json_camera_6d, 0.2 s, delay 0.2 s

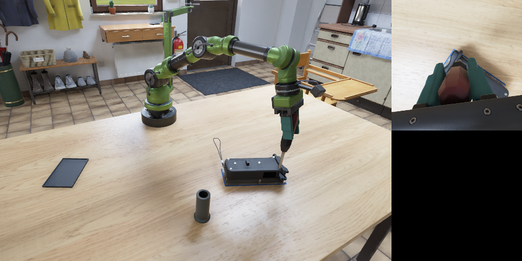R 287 6 743, 19 92 33, -66 37 -65, 34. Camera 584, 3 -86 -52
{"arm": {"position": [0.287, 0.006, 0.743], "rotation": [0.728, 0.093, -0.679, -0.658, 0.373, -0.654], "gripper": 0.034}}

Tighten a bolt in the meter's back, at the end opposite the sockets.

{"arm": {"position": [0.288, 0.012, 0.746], "rotation": [0.727, 0.095, -0.680, -0.659, 0.373, -0.653], "gripper": 0.000}}
